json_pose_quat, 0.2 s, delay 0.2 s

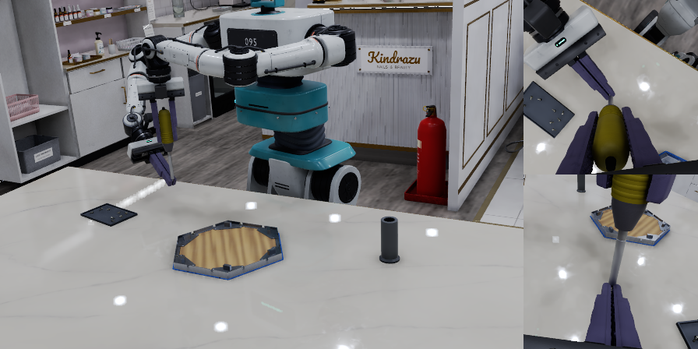R 384 -145 72, 16 85 -51, 98 -18 0, 2. L 386 -133 210, 0 0 -100, -80 60 0, 34. Base. Camera 1464 1359 721, -66 -68 -34, -70 71 -7
{"right": {"position": [0.384, -0.145, 0.072], "rotation": [0.317, -0.667, -0.557, -0.381], "gripper": 0.002}, "left": {"position": [0.386, -0.133, 0.210], "rotation": [0.001, 0.445, -0.895, -0.001], "gripper": 0.034}, "base": [0.000, 0.000, 0.000]}

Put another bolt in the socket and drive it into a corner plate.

{"right": {"rotation": [0.317, -0.666, -0.557, -0.382], "gripper": 0.000}, "left": {"position": [0.386, -0.133, 0.205], "rotation": [0.000, 0.445, -0.895, -0.002], "gripper": 0.024}}
